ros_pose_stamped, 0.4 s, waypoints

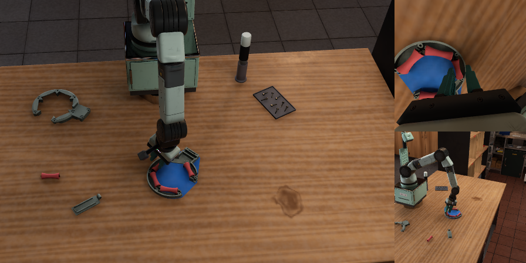R 403 -42 52, -23 -18 -96, -70 -66 29, 27. Camera 1486 -98 1429, -65 11 -75, 12 99 4
pose: {position: {x: 0.4030, y: -0.0419, z: 0.0520}, orientation: {x: 0.907, y: -0.394, z: -0.071, w: 0.130}}
gripper: {position: 0.0269}

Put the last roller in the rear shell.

pose: {position: {x: 0.4055, y: -0.0912, z: 0.0785}, orientation: {x: 0.885, y: -0.448, z: -0.120, w: 0.023}}
gripper: {position: 0.0199}
